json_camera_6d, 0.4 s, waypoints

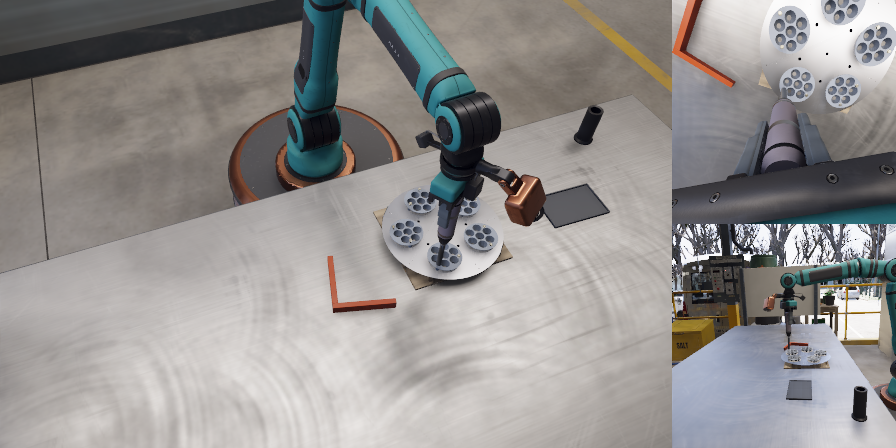R 215 -18 1093, 2 64 77, 60 -62 50, 32. Base. Camera 1046, 0 -63 -78
{"arm": {"position": [0.215, -0.018, 1.093], "rotation": [-0.796, -0.454, 0.400, 0.605, -0.616, 0.504], "gripper": 0.032}, "base": [0.000, 0.000, 0.000]}

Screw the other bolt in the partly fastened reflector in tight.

{"arm": {"position": [0.215, -0.017, 1.096], "rotation": [-0.796, -0.457, 0.397, 0.605, -0.618, 0.502], "gripper": 0.001}, "base": [0.000, 0.000, 0.000]}
